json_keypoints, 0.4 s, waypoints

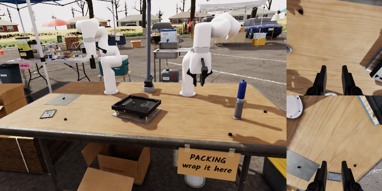R 323 -331 301, 0 0 -100, 84 55 0, 26. L 522 356 249, -2 0 -100, 12 -99 0, 28. Camera 1441 247 524, -91 -19 -36, -19 98 -5
{"right": {"points": [322.9, -330.7, 421.3, 303.9, -343.7, 301.3, 342.6, -318.4, 301.3]}, "left": {"points": [524.1, 356.0, 368.9, 525.0, 332.4, 248.9, 519.4, 379.9, 249.0]}}

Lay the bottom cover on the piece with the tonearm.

{"right": {"points": [305.7, -415.4, 387.2, 282.5, -416.8, 267.2, 328.6, -415.2, 267.2]}, "left": {"points": [567.3, 422.3, 312.9, 571.2, 399.5, 192.8, 562.4, 446.5, 193.1]}}
